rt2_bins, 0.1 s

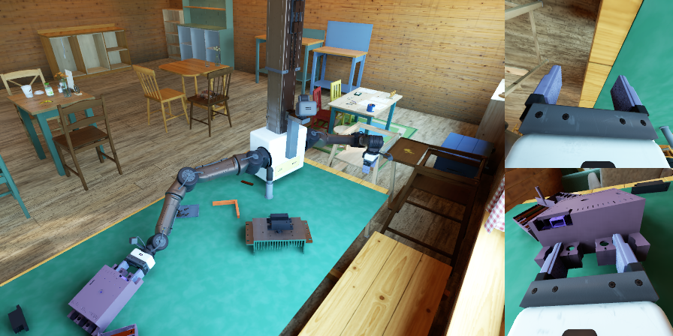R 217 -1016 57, 36 -92 -14, -93 -36 -1, 71. L 399 369 90, 0 0 -100, 18 -98 0, 82. Base. Camera 1114 -1143 1024, -65 55 -53, 64 76 0

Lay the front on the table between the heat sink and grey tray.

0 127 125 128 128 129 127 88 128 128 128 128 128 128 32 128 128 128
